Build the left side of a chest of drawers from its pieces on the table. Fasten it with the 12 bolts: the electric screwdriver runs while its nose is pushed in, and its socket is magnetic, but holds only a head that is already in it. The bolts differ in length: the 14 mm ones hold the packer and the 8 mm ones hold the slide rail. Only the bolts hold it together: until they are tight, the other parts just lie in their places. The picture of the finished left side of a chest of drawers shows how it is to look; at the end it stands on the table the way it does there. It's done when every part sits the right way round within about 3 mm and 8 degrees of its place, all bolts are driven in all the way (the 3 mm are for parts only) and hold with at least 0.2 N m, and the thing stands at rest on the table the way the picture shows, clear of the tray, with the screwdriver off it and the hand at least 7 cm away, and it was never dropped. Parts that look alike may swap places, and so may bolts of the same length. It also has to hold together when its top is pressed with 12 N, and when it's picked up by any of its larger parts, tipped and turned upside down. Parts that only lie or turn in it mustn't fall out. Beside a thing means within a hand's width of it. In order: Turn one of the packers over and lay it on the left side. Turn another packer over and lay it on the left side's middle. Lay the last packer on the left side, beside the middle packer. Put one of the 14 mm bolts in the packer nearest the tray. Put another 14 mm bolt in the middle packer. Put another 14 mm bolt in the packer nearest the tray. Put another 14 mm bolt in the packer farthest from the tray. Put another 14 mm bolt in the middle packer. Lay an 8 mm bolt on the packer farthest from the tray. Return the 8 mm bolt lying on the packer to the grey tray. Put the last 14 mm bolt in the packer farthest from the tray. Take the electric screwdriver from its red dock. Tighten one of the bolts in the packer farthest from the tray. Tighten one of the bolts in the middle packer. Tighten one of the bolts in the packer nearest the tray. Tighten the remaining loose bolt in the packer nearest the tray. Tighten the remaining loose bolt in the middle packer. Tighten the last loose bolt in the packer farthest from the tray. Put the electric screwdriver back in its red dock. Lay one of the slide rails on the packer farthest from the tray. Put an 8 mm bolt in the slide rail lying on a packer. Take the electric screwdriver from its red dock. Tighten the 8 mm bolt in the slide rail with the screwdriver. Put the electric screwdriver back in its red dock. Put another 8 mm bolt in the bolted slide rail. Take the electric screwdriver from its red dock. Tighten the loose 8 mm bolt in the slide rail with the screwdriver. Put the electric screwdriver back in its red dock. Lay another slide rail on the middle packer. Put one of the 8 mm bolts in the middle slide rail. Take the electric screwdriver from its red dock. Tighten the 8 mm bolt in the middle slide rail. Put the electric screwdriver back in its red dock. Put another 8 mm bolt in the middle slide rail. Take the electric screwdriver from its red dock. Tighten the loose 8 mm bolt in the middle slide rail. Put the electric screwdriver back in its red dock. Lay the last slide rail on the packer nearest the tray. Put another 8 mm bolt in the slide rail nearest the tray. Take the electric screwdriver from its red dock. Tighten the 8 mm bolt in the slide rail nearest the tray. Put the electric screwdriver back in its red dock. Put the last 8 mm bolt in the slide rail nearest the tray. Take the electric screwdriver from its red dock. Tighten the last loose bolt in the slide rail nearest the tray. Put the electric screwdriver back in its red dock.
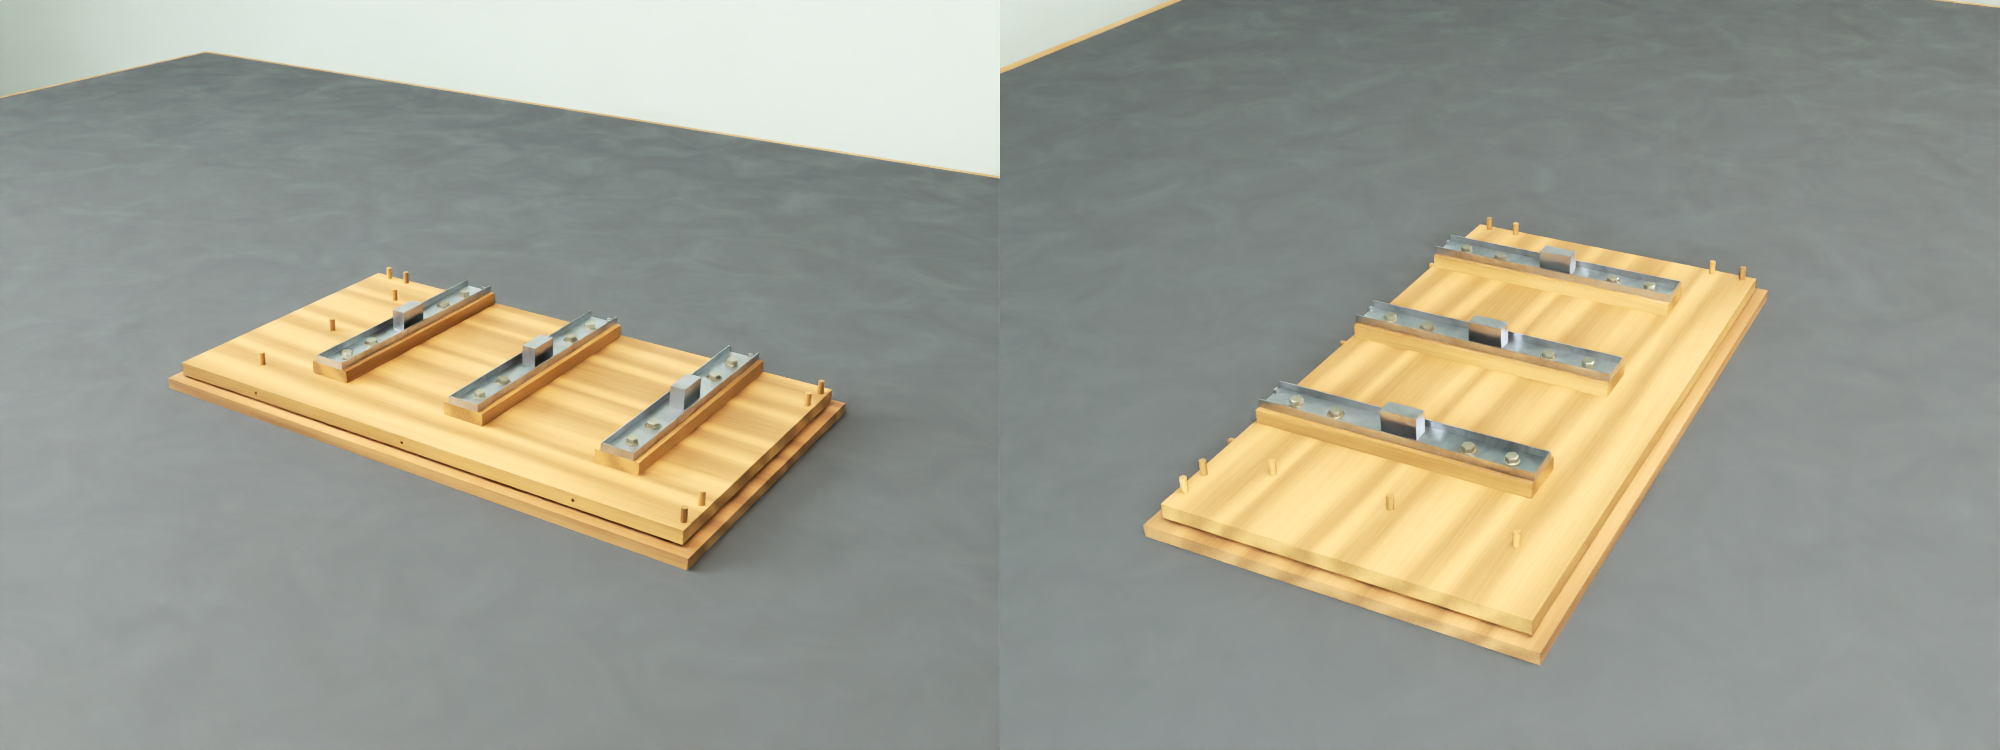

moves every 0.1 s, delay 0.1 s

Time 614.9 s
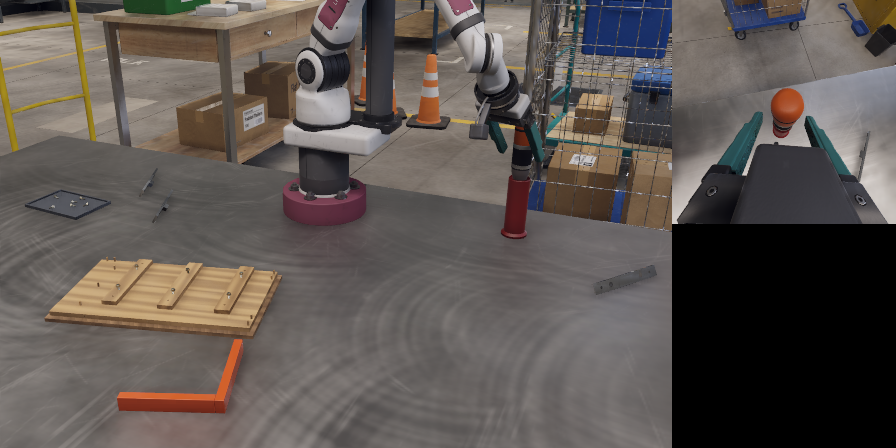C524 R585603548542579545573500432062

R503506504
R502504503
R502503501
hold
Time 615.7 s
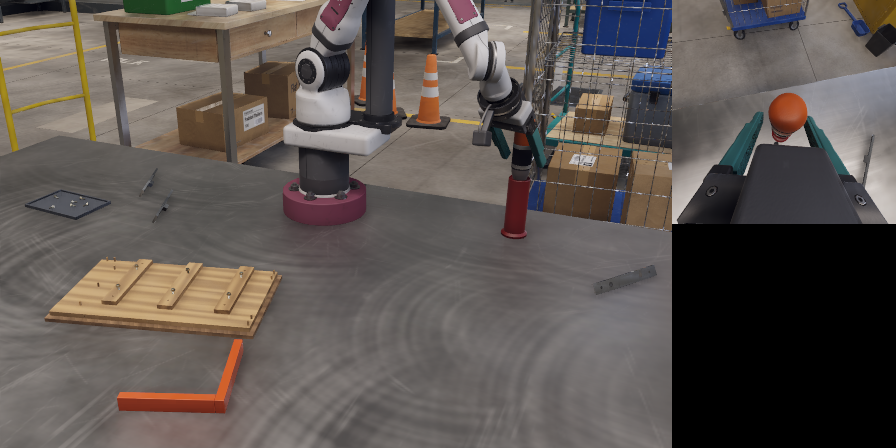C524 R586605549542579545573500432038

R500500500500500500460
R500500500500500500465
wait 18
R500499500
R500497500
R500492500
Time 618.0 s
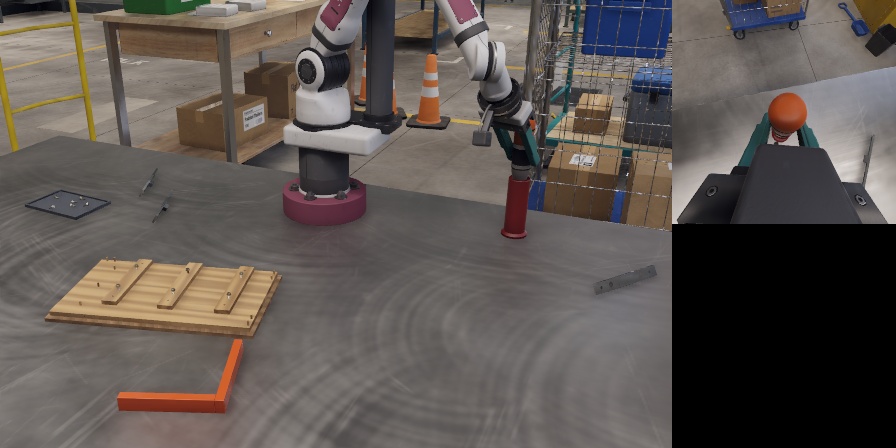C524 R586604549542579545573500432034

R500485500
R500479499
R500471499
R500465500
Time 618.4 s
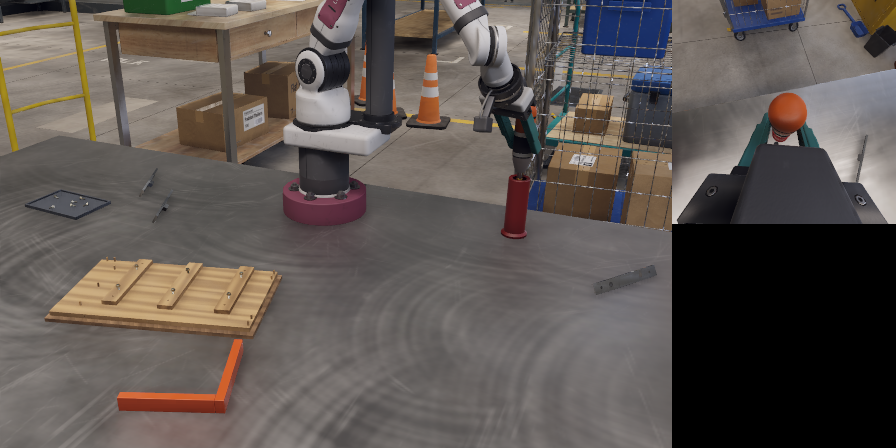C524 R586595549542579545573500432034

R499461500
R498459500
R499461500
R499464499
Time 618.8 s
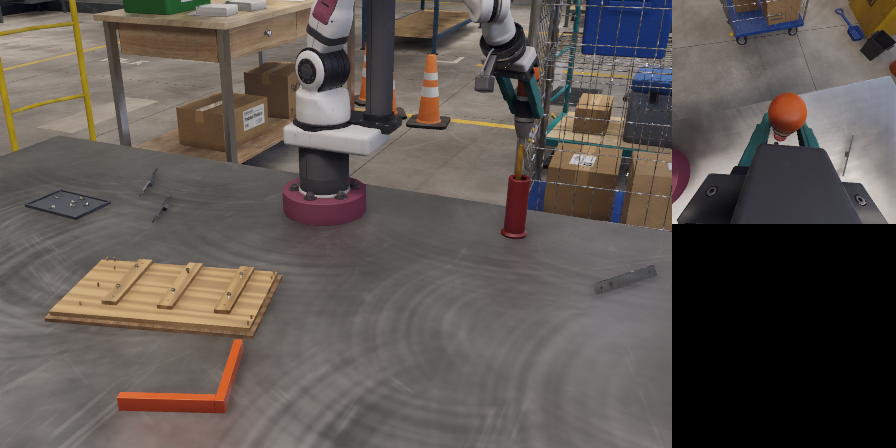C524 R585579549542579545573500432034

R496462497500502501500
R489462493500505502500
R477473485499508502500
R466486477499511503500
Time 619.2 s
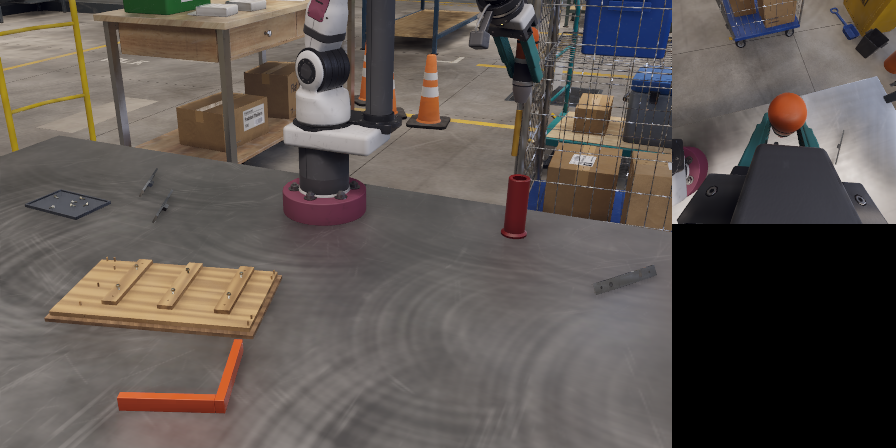C524 R578564544544581540566500425034

R459495473499513505500
R455500472498514505500
R455503474498515505500
R455506475498516505500
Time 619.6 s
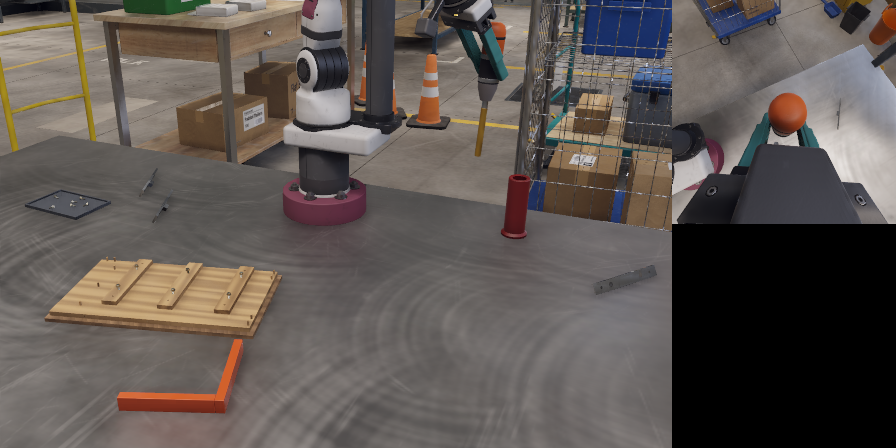C524 R559564533547584528548502412034

R454508474498517505500
R452508473498518505500
R452507473498519504500
R452507473498519503500
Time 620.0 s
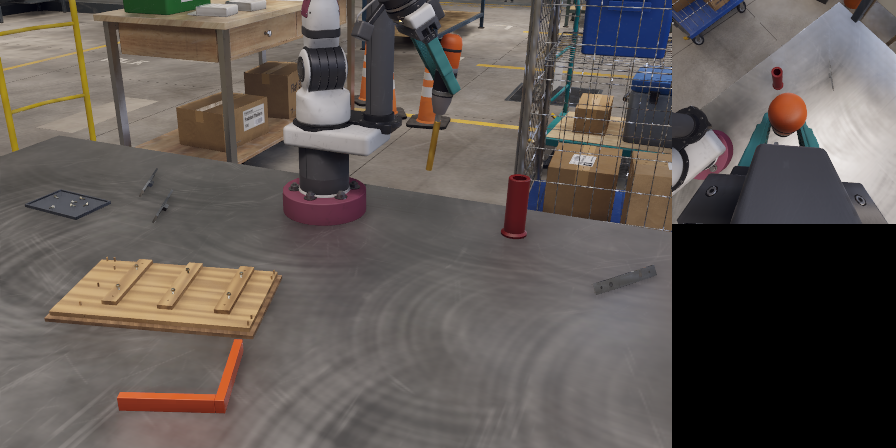C524 R541567523549586515526502403034

R452508473498519503500
R451509472498520503500
R452510472498520502500
R453511472498520501500
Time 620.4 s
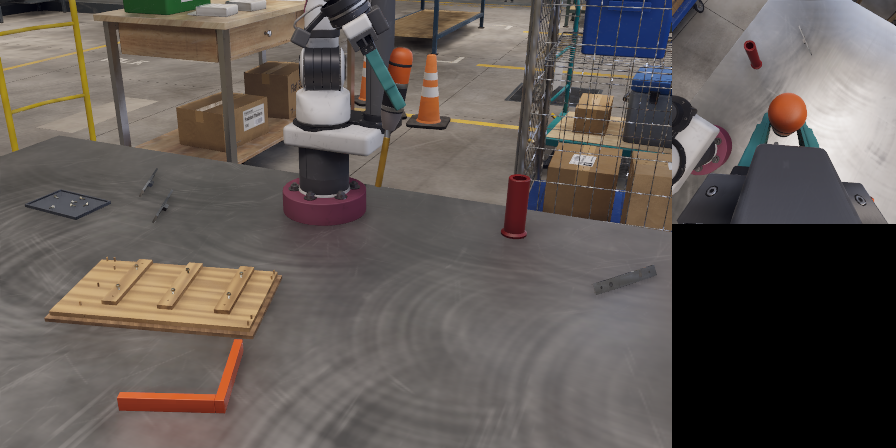C524 R518571509549587497494500400034

R453510472498520500500
R453510472498520499500
R453510474498519499500
R451510474498519498500
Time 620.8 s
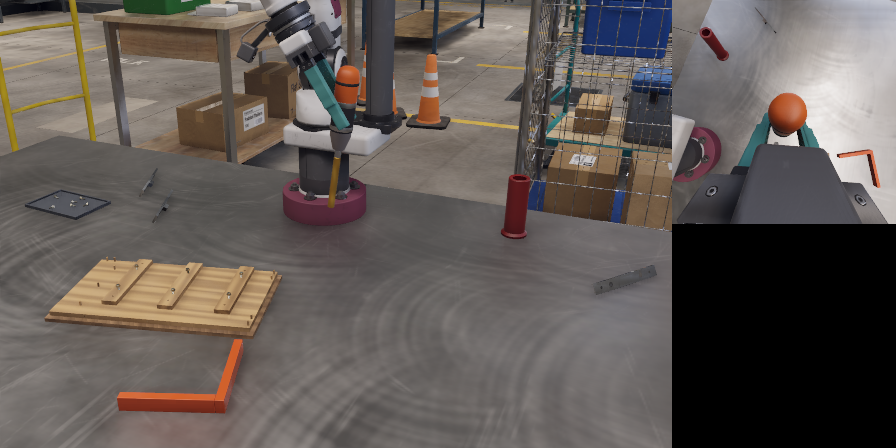C524 R501575499549586483469498405034

R451510472498518498500
R453510471498518498500
R453512472497517497500
R454515474497515497500
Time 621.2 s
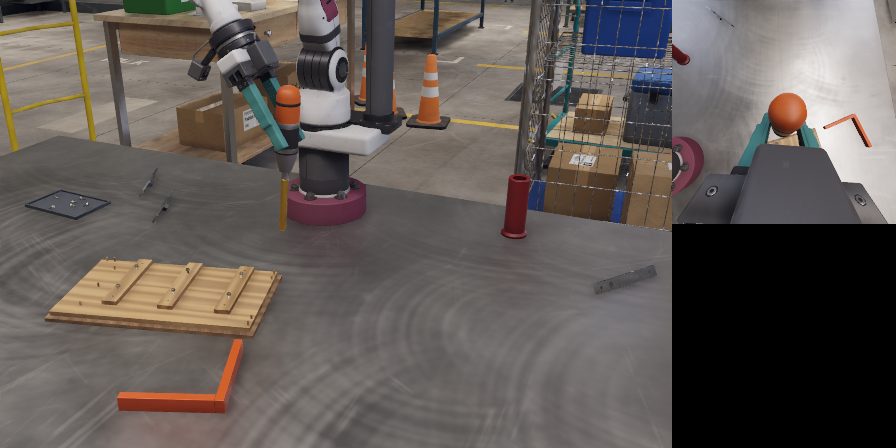C524 R478580486547582467444498417034

R455519476498514497500
R459523479498513497500
R470528485498511497500
R482530492499507499500
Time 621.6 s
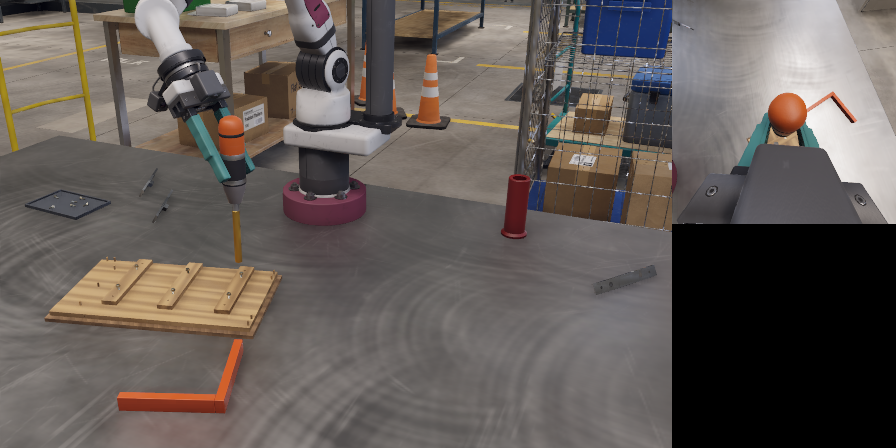C524 R464589478545579458432500427034

R492524498500504500500
R497516500
R500509500
R501505500
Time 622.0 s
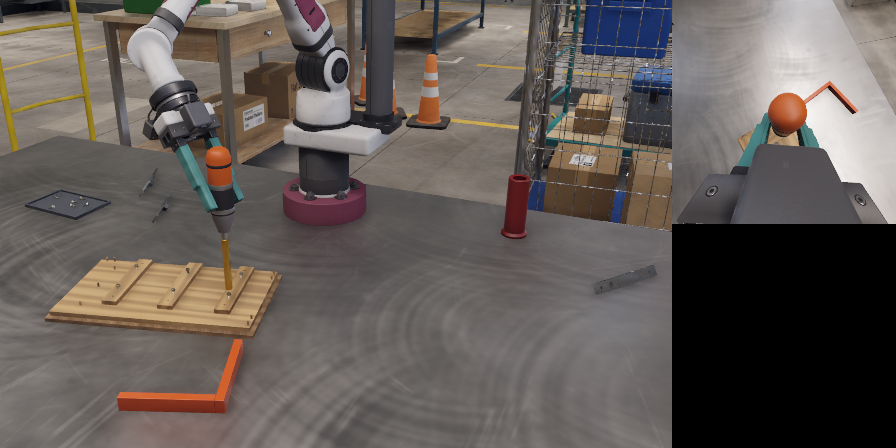C524 R462597478543579457429500429034

hold
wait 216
R499499501
R498498503
R498499503
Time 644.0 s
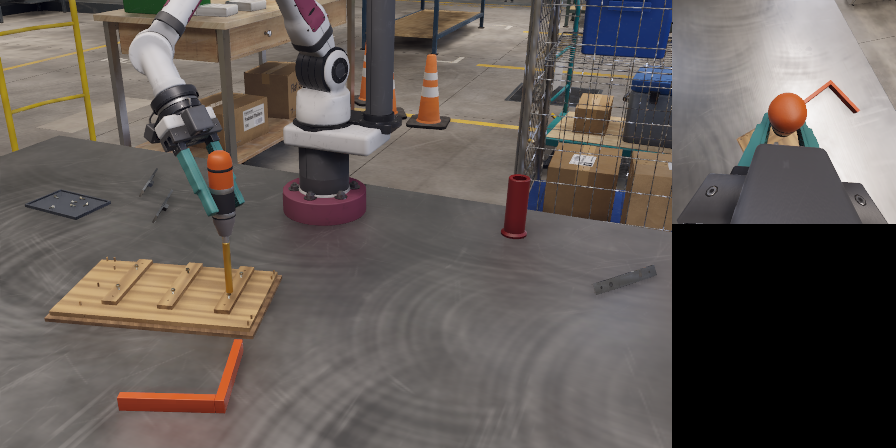C524 R462597478544579457429500429034

R499500502
R500501501
hold
R499500500
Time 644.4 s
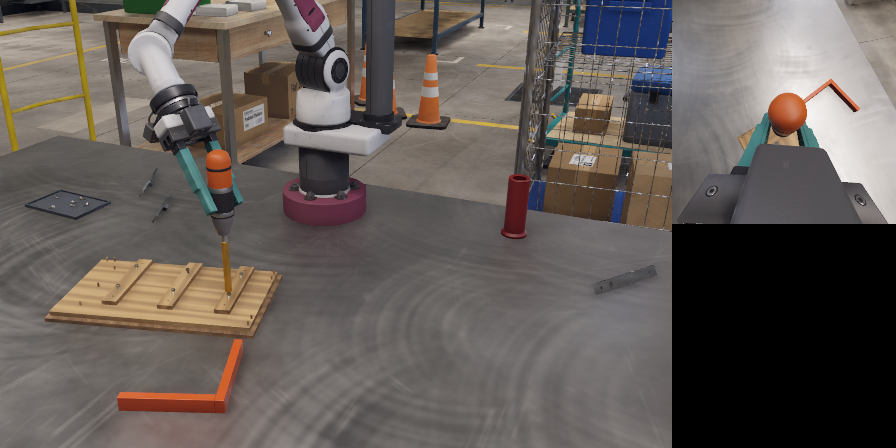C524 R462598479544579457429500429034

hold
hold
R500500500
R500501500
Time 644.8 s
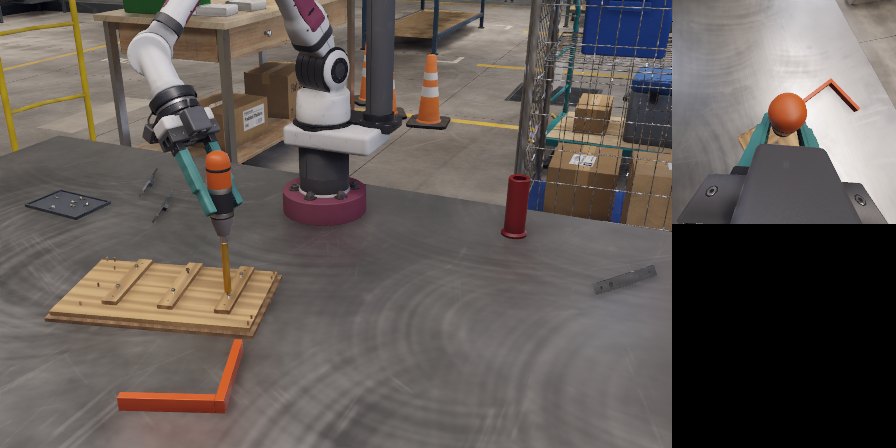C524 R462598479544579457429500429034

R500501501
R500501501
hold
R500501500
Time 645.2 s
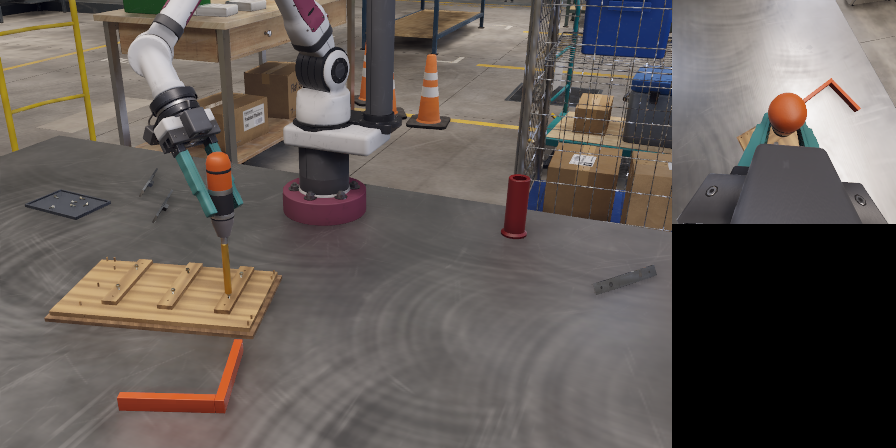C524 R462599479544579456429500429034

R500502500
hold
R499502500
R499503500
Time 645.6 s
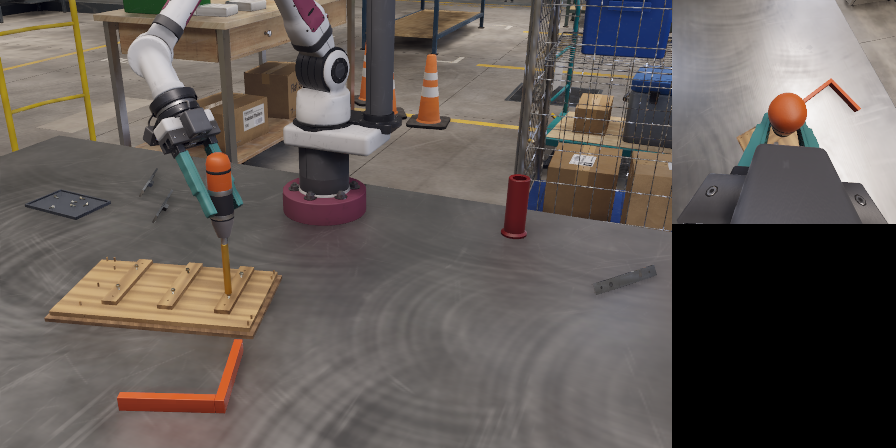C524 R462599479544579456429500429034

R500504501
R500504501
R500505501
R501504500
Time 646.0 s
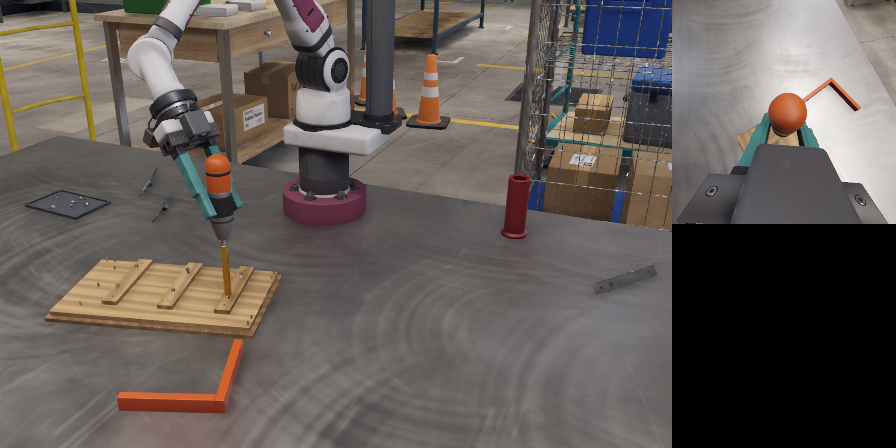C524 R462600479544579456429500429034

hold
R501503499
hold
R500503499
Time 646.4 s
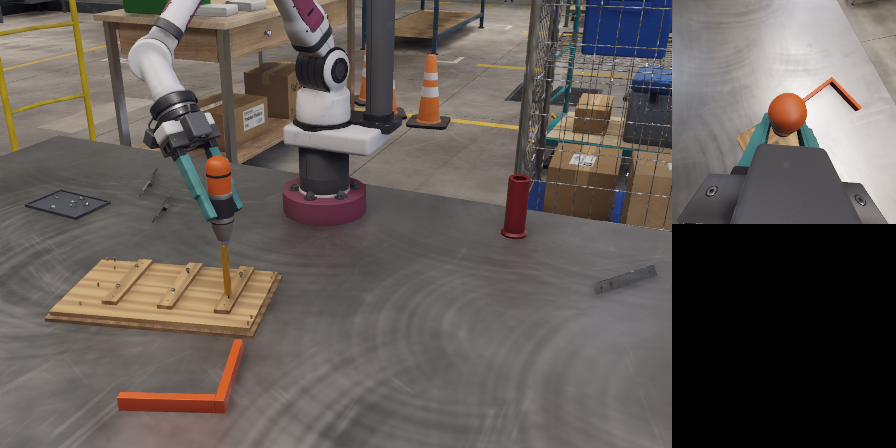C524 R462600478543579457429500429034

hold
R500503500
hold
hold
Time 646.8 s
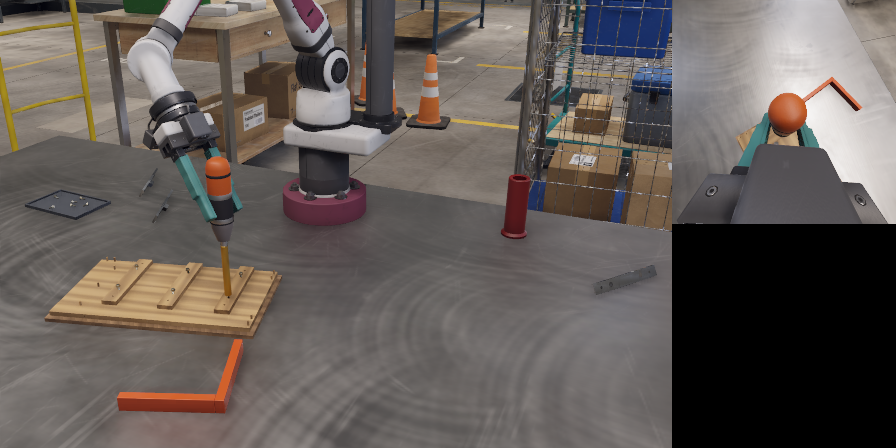C524 R462600478544579457429500429034

hold
hold
R501503499
hold
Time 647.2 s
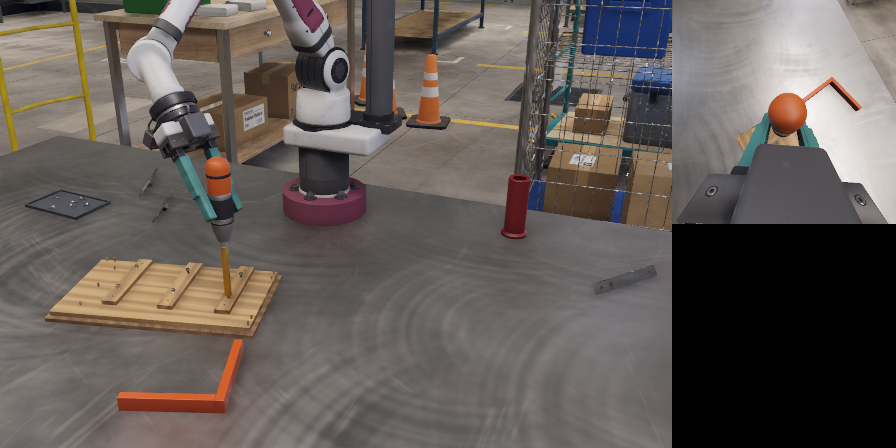C524 R462600478544579457429500429034

hold
R501503500
hold
R500503500
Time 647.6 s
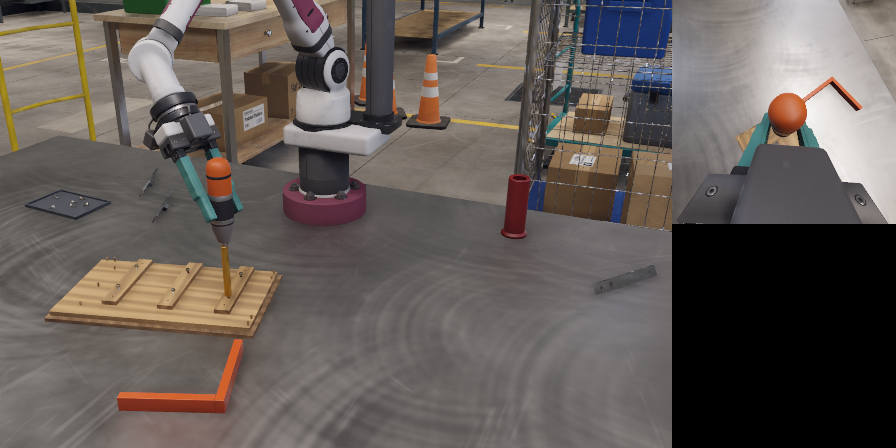C524 R462600478543579457429500429034

hold
hold
hold
hold
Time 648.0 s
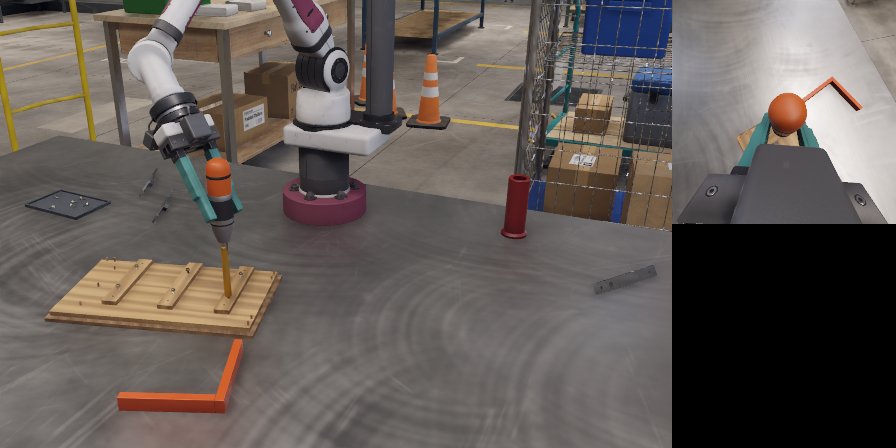C524 R462601478544579457429500429034

R500503500
R501503500
R501503499
hold
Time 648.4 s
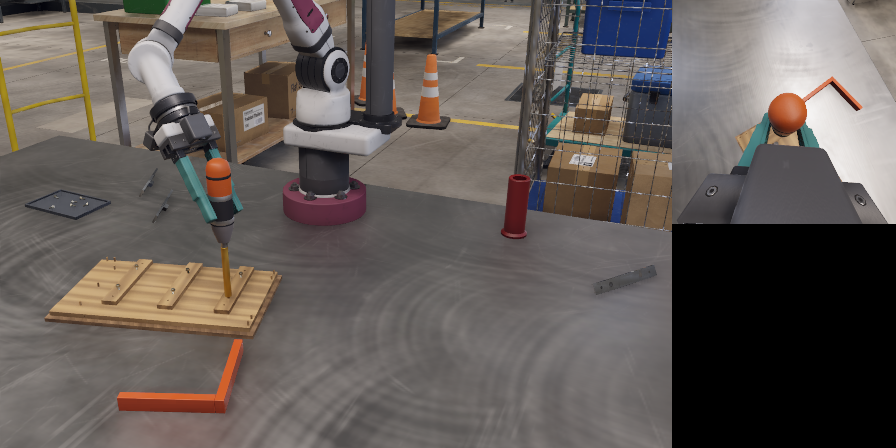C524 R462601478543579457429500429034

hold
hold
hold
hold
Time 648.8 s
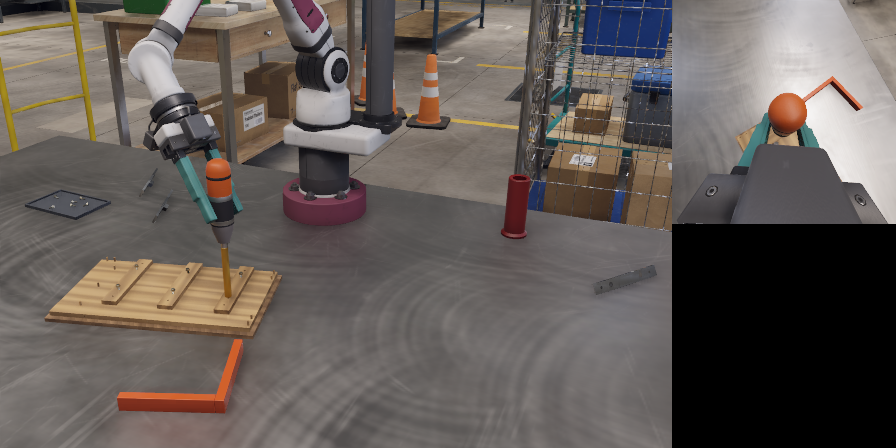C524 R462601478543579457429500429034

R500503500
hold
hold
hold
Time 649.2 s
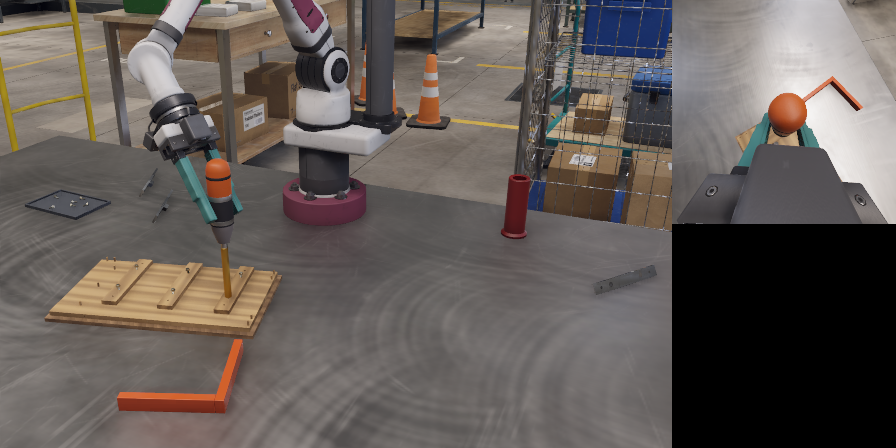C524 R462601478544579457429500429034

hold
R501503500
hold
R500503499
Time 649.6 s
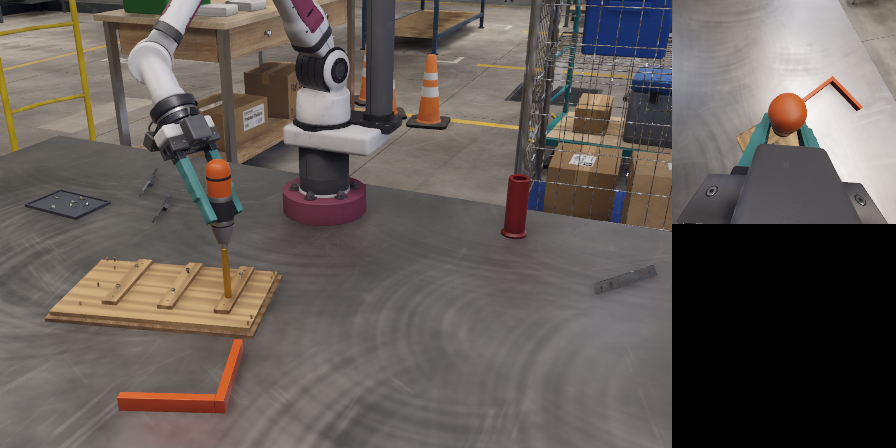C524 R462601478544579457429500429034

hold
hold
R501503499
hold
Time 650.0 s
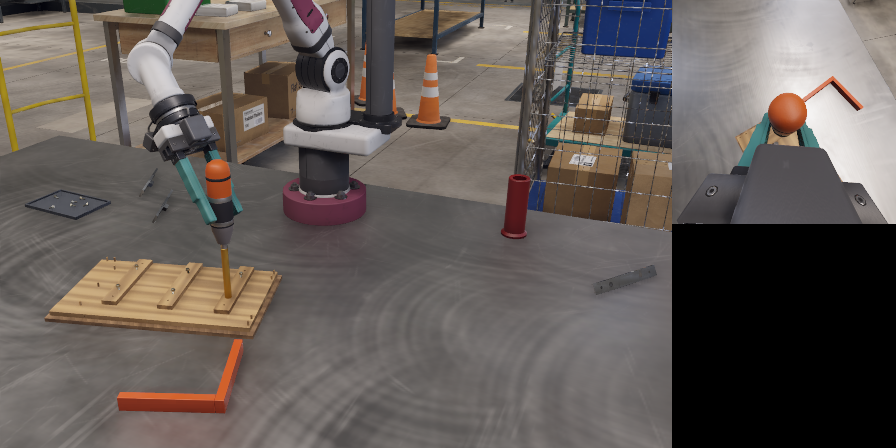C524 R462601478544579457429500429034

R501503500
hold
hold
hold
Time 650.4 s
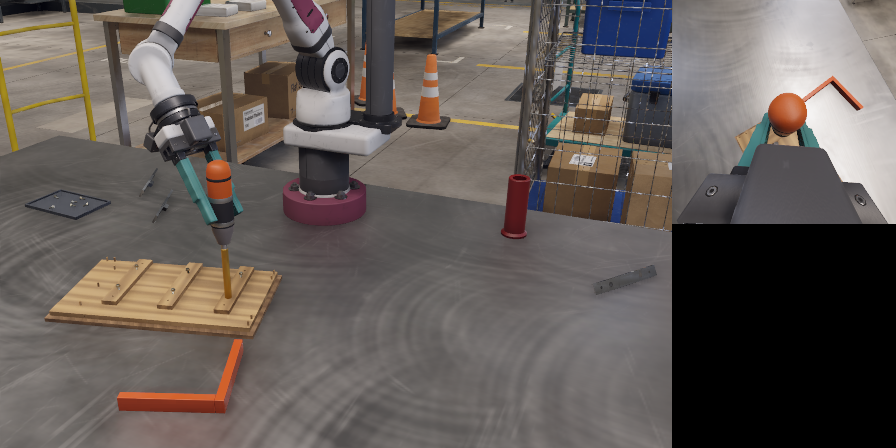C524 R462601478543579457429500429034

hold
hold
hold
hold
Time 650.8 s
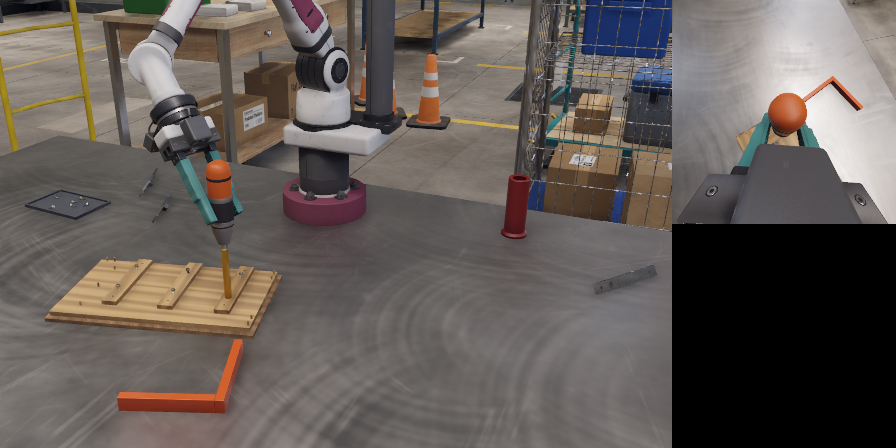C524 R462601478543579457429500429034

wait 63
R500502499501500500500
R499500498502500499500
R497501497503500497500
R495502495504500495500
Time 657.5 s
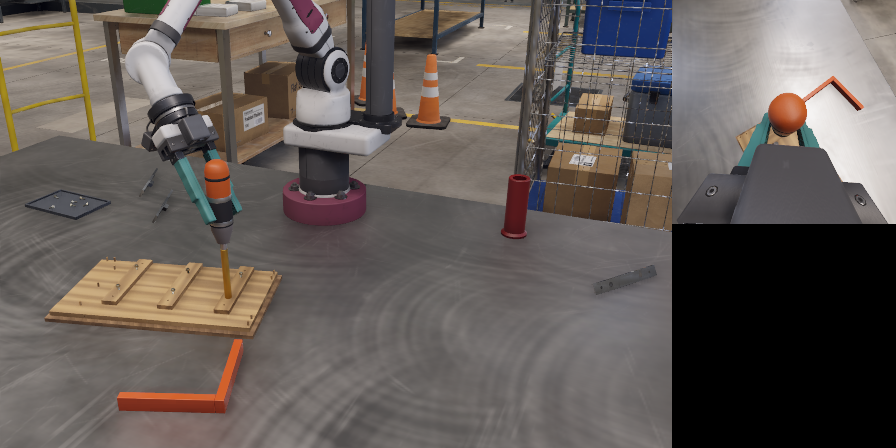C524 R461601478545579459430504429034

R493503493506500494500
R492503492506501493500
R492504492506501493500
R492504492507501493500
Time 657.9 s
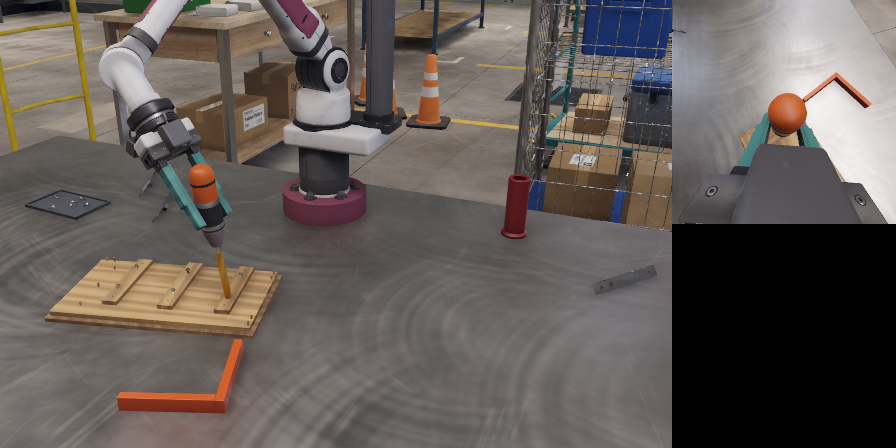C524 R457601474554578467431518430035

R492505492507501493500
R492505492506501493500
R493505492506501494500
R494505493505501494500
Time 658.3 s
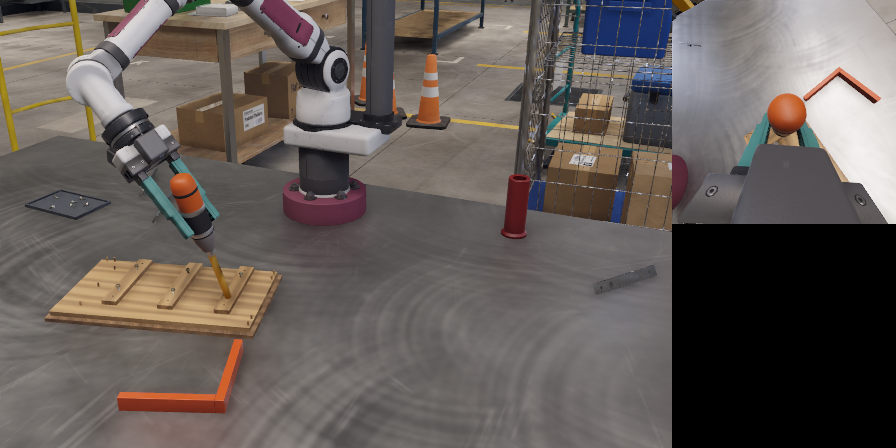C524 R454602471561575475433532433035

R495505494504501495500
R497504495503501497500
R499502497501500498500
R500500499500500499500
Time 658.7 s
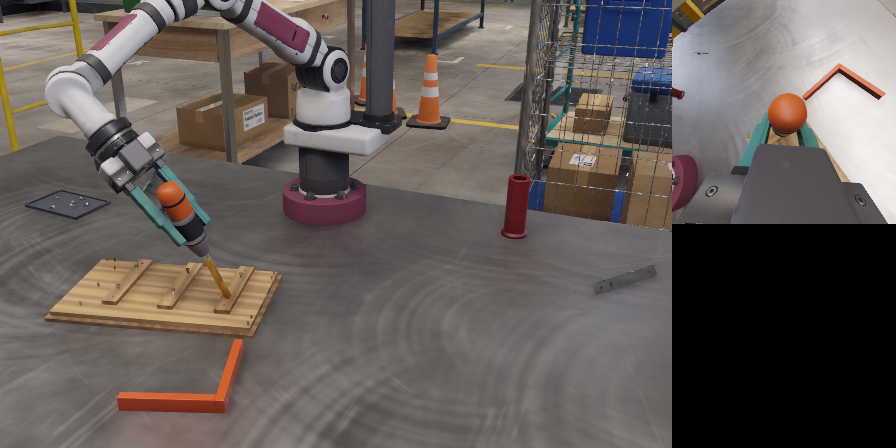C524 R452603469565573479435539435034

hold
hold
hold
hold
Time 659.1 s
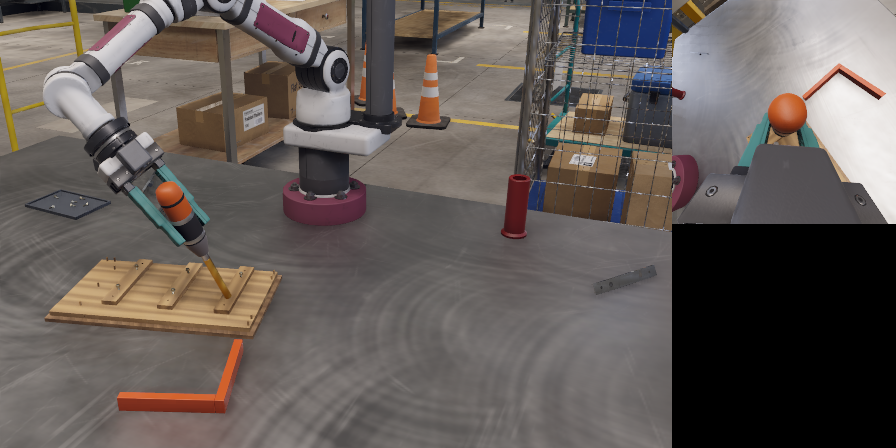C524 R452603469565573479435539435034

hold
hold
hold
hold
hold
